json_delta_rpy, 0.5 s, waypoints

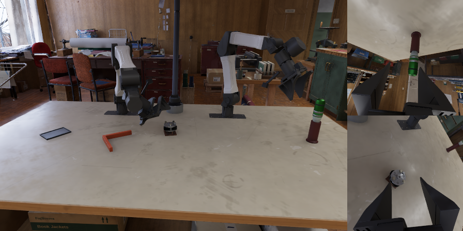R 337 -28 119, -35 67 -65, 34 74 58, 72. L 310 543 190, 52 44 -73, -64 77 0, 70. Camera 1361 104 476, -94 -8 -35, -8 100 0

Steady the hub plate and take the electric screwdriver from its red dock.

{"right": {"position": {"x": 2.6, "y": 0.3, "z": -21.8}, "rotation": {"roll": -10.1, "pitch": 19.8, "yaw": -11.8}, "grip": 0.95}, "left": {"position": {"x": 12.8, "y": 53.1, "z": -2.7}, "rotation": {"roll": 0.4, "pitch": -1.9, "yaw": 7.8}}}
